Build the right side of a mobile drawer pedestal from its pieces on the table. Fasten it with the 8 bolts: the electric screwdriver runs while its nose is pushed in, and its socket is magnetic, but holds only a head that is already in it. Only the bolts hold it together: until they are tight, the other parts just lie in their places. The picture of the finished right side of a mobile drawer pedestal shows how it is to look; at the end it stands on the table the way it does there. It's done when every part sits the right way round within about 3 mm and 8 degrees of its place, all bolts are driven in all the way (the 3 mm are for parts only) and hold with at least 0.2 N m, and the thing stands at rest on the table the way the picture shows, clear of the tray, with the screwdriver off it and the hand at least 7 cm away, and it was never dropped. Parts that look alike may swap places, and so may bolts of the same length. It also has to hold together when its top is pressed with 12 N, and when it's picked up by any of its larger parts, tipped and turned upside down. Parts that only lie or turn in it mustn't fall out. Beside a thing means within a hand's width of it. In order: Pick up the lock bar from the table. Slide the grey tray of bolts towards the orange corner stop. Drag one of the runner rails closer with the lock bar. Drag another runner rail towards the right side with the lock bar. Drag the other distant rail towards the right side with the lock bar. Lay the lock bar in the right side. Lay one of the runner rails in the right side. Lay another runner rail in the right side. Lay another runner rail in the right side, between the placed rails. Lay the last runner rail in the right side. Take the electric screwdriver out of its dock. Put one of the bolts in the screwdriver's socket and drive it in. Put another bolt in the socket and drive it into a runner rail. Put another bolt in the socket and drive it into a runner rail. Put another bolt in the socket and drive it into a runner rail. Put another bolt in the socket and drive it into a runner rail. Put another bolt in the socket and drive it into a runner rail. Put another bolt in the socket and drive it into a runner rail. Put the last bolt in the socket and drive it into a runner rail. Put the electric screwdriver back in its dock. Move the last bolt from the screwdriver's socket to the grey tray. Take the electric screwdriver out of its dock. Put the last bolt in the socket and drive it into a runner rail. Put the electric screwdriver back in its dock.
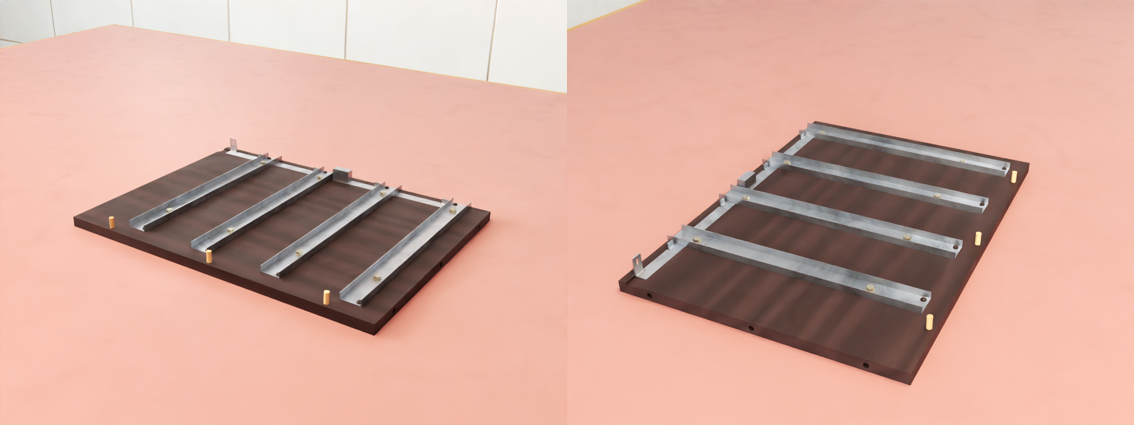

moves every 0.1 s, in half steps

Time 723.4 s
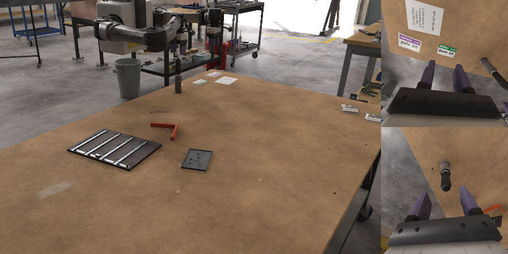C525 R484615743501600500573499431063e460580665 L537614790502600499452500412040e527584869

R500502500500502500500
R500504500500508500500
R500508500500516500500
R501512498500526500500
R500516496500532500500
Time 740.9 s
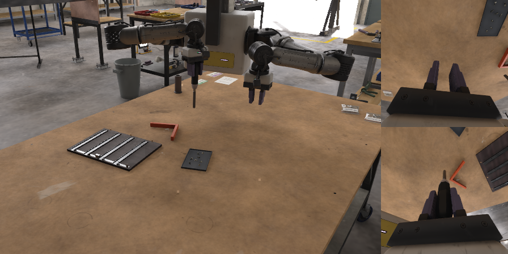C525 R503603600500600499417500445027e423569616 L562616555502600499409502542020e638584575

R402498492500504500500 L438534508505542489500
R396496490 L427542509504552487500
R396496490500504500500 L419546507505556485500e410498456
R400498492 L417544506507558486500e404488460
R402500492499502502500 L418540500507558486500e400478463
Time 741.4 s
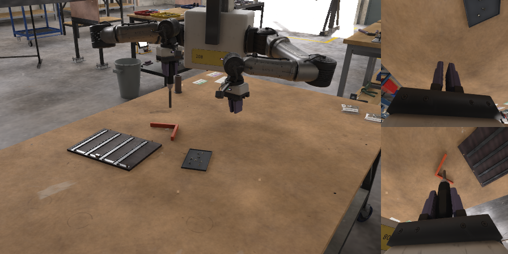C525 R477602598501600499415500447027e404572633 L542626557514599501438508578010e617586564

R401500494499502502500 L417542498506558487500
R402498497500504500500e453506570 L417538493504558487500e395500478
R403496498 L415538492506558487500
R401500494500504500500 L414542490507556486500e392494490
R401502494 L416546490505556485500e391490496
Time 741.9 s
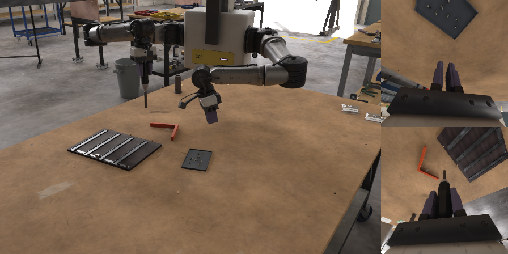C525 R451603596500600499414500449027e392574651 L520637555526596497486507599010e590585559

R405498494499504502500 L417538489504554487500
R411498495 L418534487505552489500
R431502496 L427534489505544489500
R455498496 L440524491503536493500
R481500498 L459518493503526495500
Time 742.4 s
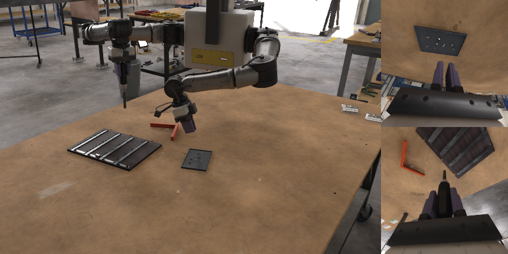C525 R431603595500600499413499451027e387575662 L500646553534593488529502596010e565586561

L474510494502518496500
L488506497
R500498500 L496502498
hold
hold
hold
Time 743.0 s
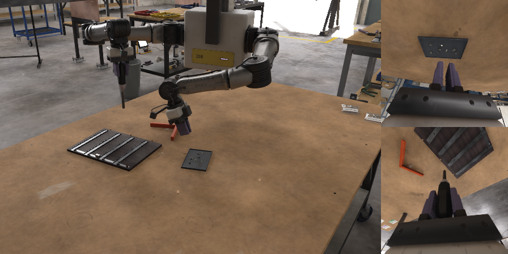C525 R430603595500600499413499451027e387575663 L496648552534593486537500593010e561587562

hold
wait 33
L503500499498496499500
L504502500497490501500
L508506497498478504500
L511508496498466504500
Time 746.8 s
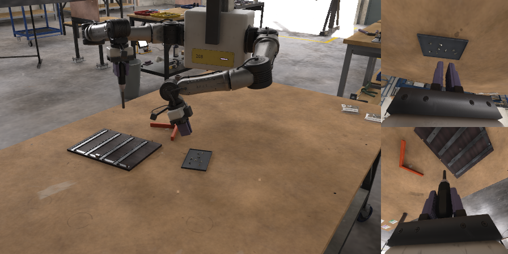C525 R430603595500600499413499451027e387575663 L498648552534593489526502597010e562588562

L516510494496454505500
L518512495493442505500
L519514493495432506500
L518514491494426508500e523516498
L514516489492424507500
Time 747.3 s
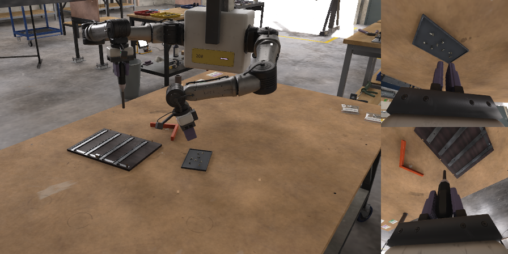C525 R430603595500600499413499451027e387575663 L502651550532595501476507597010e567593562

L511518487492422507500
L505520485494422508500
L502518481493422510500
L501516476491422509500e521514499
L499516470492422507500
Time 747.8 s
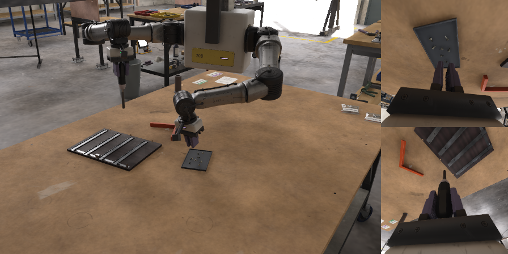C525 R430603595500600499413499451027e387575663 L505656545518597514415508552010e573598562

L496514467494422508500
L496516462494422508500
L497516461492426507500
L498516463492434507500e513508500
L498518468495444506500
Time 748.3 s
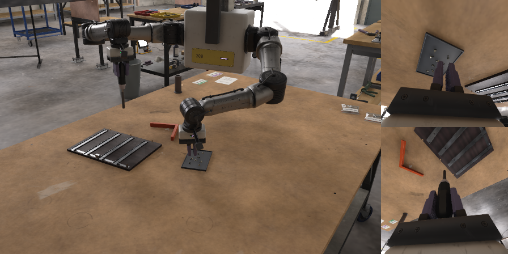C525 R430603595500600499413499451027e387575663 L505660536501599514401503489010e577602562

L499520470496456505500
L498526481496472503500
L497532492
L499526497
hold
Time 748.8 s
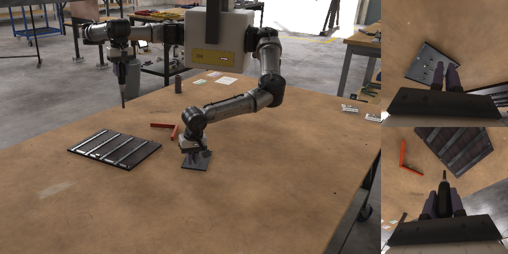C525 R430603595500600499413499451027e387575663 L504666533498599512404501472010e576605563

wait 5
L500500500
hold
hold
hold
hold
L500502500494500499500
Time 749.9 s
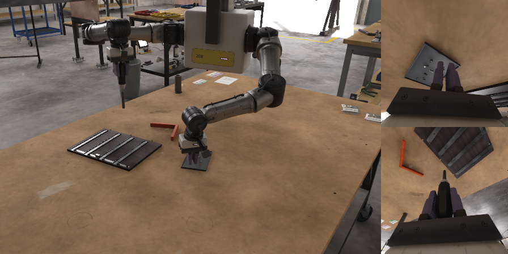C525 R430603595500600499413499451027e387575663 L504667533498599512404501473010e577605563

L498504499486500498500
L497506501476502495500
L497506501470504492500
L497508501467504491500
L497508501466502492500
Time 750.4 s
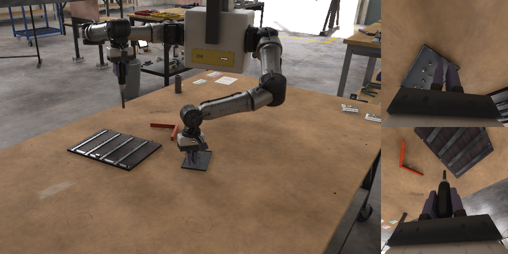C525 R430603595500600499413499451027e387575663 L504668533503600491403500475010e577604563

L497506501472502493500
L497506501480502495500e495492497
L498508499
L500512500496500498500
L501514503
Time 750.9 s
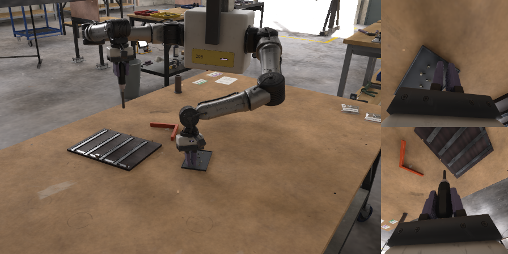C525 R430603595500600499413499451027e387575663 L504670533506597475403500476010e577604562

L500512504
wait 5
L500502500500500500490
hold
hold
hold
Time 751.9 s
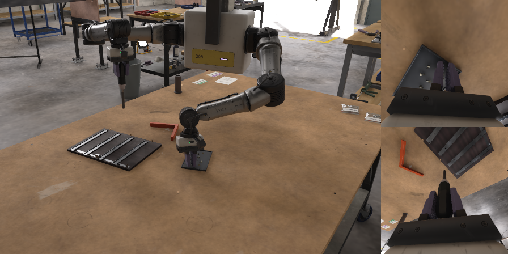C525 R430603595500600499413499451027e387575663 L504671533506597475403500476007e576604563

hold
hold
hold
hold
hold
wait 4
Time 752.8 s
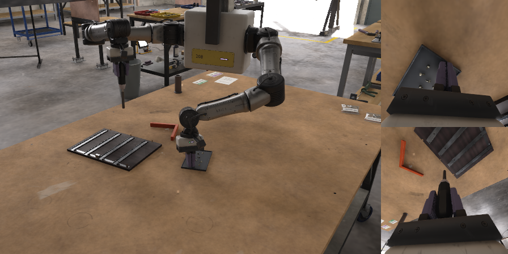C525 R430603595500600499413499451027e387575663 L504671533506597475403500476002e576604563

hold
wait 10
R512502494495502497500 L500492500
R526508488492502494500 L502476501
R551514478485500490500 L500458504505498503500
R574520467476500486500 L498450508515494505500
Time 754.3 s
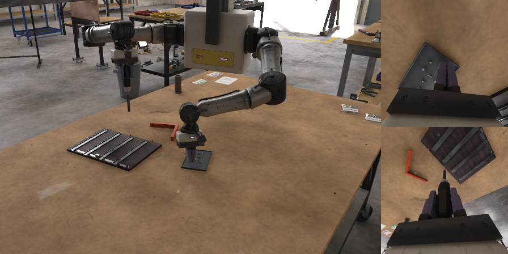C525 R438605592504599490413499451027e388577661 L504666534505597478403500475002e578602562

R593522458470500483500 L493460514528488511500
R601522457468500483500 L490478522539484516500
R601516456468498483500e521524457 L485492526550480520500
R601512456468498480500 L480492528556478523500
R599506457468500480500 L477490524552478521500
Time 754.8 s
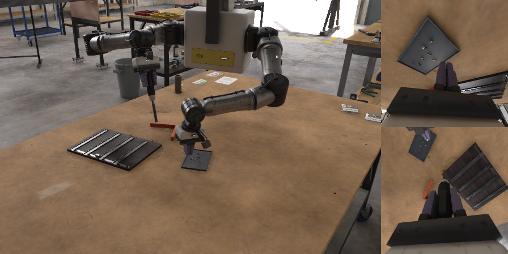C525 R463610581520591464413500451027e393584651 L500661541490598518409498458002e579605563

R595504459468500483500 L480490519545482517500
R580502468474500485500 L481480520531488513500
R558502477481500489500 L482468524521492508500
R529500485490500493500 L483462525509496504500e503488495
R509498495495500497500e503498495 L485466522504498502500
